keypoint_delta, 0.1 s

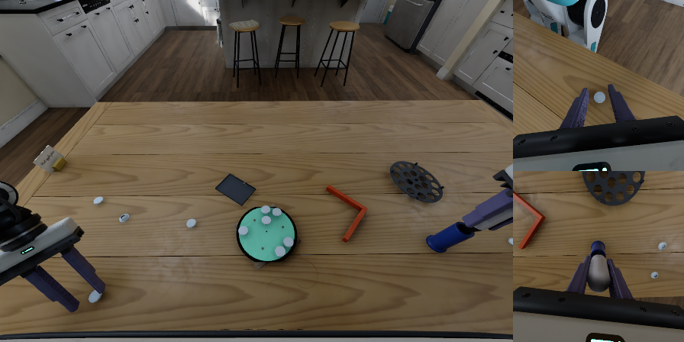R 498 404 192, 0 100 0, 99 0 -16, 33. L -376 506 68, 37 82 -44, -76 0 -64, 42. Base. Head 0 50. Camera 546, 0 77 64, 100 0 0

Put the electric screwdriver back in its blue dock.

R499509501533500494467500505 L500500500 B500500500
